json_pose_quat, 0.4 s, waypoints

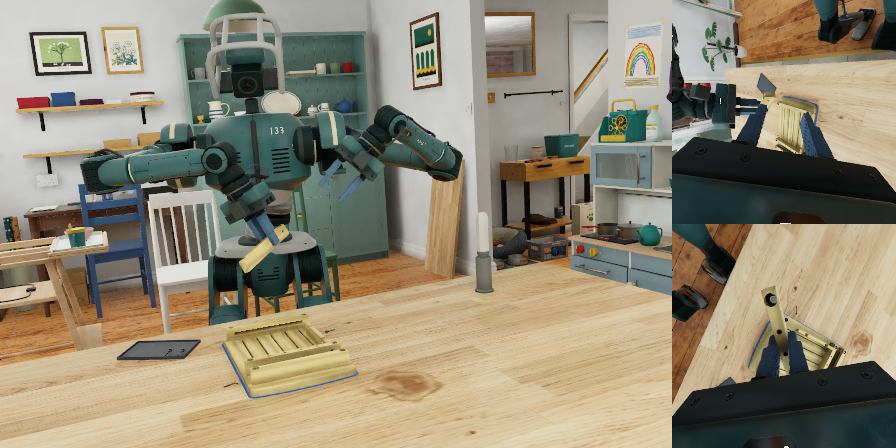R 456 17 209, 0 42 -91, 55 76 35, 13. L 377 172 300, 1 -71 -70, 0 70 -71, 48. Base. Camera 1755 25 447, -98 11 -16, 12 99 -8
{"right": {"position": [0.456, 0.017, 0.209], "rotation": [0.064, -0.279, -0.935, -0.207], "gripper": 0.013}, "left": {"position": [0.377, 0.172, 0.300], "rotation": [0.003, -0.001, 0.923, -0.384], "gripper": 0.048}, "base": [0.000, 0.000, 0.000]}

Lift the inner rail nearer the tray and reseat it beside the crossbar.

{"right": {"position": [0.495, 0.023, 0.155], "rotation": [0.049, -0.462, -0.880, -0.094], "gripper": 0.000}, "left": {"position": [0.376, 0.174, 0.299], "rotation": [0.003, 0.000, 0.923, -0.384]}}
